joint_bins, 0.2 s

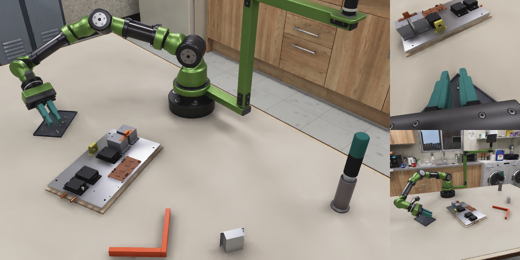R joints 55 71 35 57 -23 111 19, 440 -180 51, 0 83 -55, 100 0 0, 18. Camera 781 890 757, -54 -60 -59, -74 67 0

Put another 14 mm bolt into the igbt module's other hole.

126 148 130 106 120 156 111 49
